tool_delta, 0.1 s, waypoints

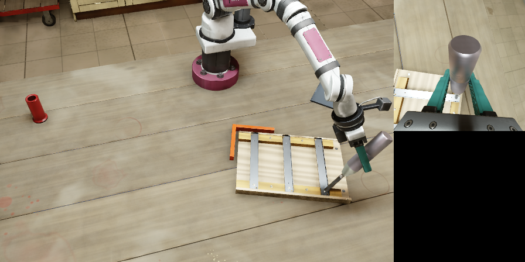R 423 769 596, 47 87 -16, -5 -15 -99, 36. Camera 1668, 0 74 67, 100 0 0

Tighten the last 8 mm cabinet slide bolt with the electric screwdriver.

R500500500501500501464
